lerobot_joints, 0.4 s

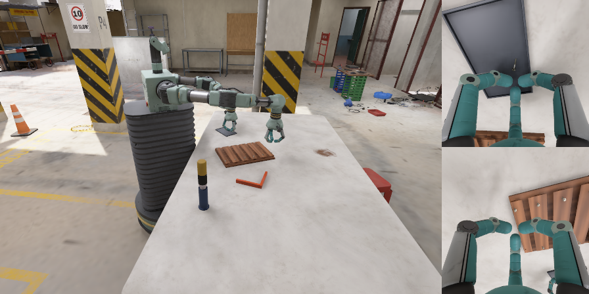R joints 96 53 -108 55 -109 97 19, 563 -522 101, 0 0 -100, -67 75 0, 13, tips 0 -15 132, 12 7 132, -13 7 133. L joints 84 -5 -102 73 -120 92 83, 484 -107 16, 0 0 -100, 86 51 0, 12, tips 0 14 132, 12 -7 133, -12 -7 133. Torso joints 300. Base. Camera -172 -1520 702, 33 82 -47, 93 -38 0
{"right_j1.pos": 95.6, "right_j2.pos": 52.9, "right_j3.pos": -107.9, "right_j4.pos": 54.6, "right_j5.pos": -108.9, "right_j6.pos": 96.6, "right_j7.pos": 19.0, "right_grip.pos": 9, "right_thumb_x.pos": 0.0, "right_thumb_y.pos": -14.9, "right_thumb_z.pos": 132.4, "right_index_x.pos": 12.4, "right_index_y.pos": 7.0, "right_index_z.pos": 132.5, "right_middle_x.pos": -12.6, "right_middle_y.pos": 7.1, "right_middle_z.pos": 132.6, "left_j1.pos": 83.5, "left_j2.pos": -5.0, "left_j3.pos": -101.9, "left_j4.pos": 73.0, "left_j5.pos": -120.5, "left_j6.pos": 92.1, "left_j7.pos": 82.5, "left_grip.pos": 8, "left_thumb_x.pos": 0.0, "left_thumb_y.pos": 13.7, "left_thumb_z.pos": 132.3, "left_index_x.pos": 11.9, "left_index_y.pos": -6.8, "left_index_z.pos": 132.9, "left_middle_x.pos": -12.1, "left_middle_y.pos": -7.1, "left_middle_z.pos": 132.5, "t1.pos": 300.4, "forward.pos": 0.0, "left.pos": 0.0, "turn_left.pos": 0.0}

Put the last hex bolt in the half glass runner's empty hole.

{"right_j1.pos": 95.7, "right_j2.pos": 52.9, "right_j3.pos": -108.0, "right_j4.pos": 54.7, "right_j5.pos": -108.9, "right_j6.pos": 96.6, "right_j7.pos": 19.1, "right_grip.pos": 9, "right_thumb_x.pos": 0.0, "right_thumb_y.pos": -15.3, "right_thumb_z.pos": 132.1, "right_index_x.pos": 12.1, "right_index_y.pos": 7.4, "right_index_z.pos": 132.7, "right_middle_x.pos": -13.0, "right_middle_y.pos": 7.7, "right_middle_z.pos": 133.1, "left_j1.pos": 84.1, "left_j2.pos": -2.5, "left_j3.pos": -103.3, "left_j4.pos": 78.6, "left_j5.pos": -123.0, "left_j6.pos": 91.4, "left_j7.pos": 85.2, "left_grip.pos": 8, "left_thumb_x.pos": 0.0, "left_thumb_y.pos": 13.8, "left_thumb_z.pos": 132.3, "left_index_x.pos": 11.1, "left_index_y.pos": -6.5, "left_index_z.pos": 132.1, "left_middle_x.pos": -11.7, "left_middle_y.pos": -6.9, "left_middle_z.pos": 132.3, "t1.pos": 300.4, "forward.pos": 0.0, "left.pos": 0.0, "turn_left.pos": 0.0}
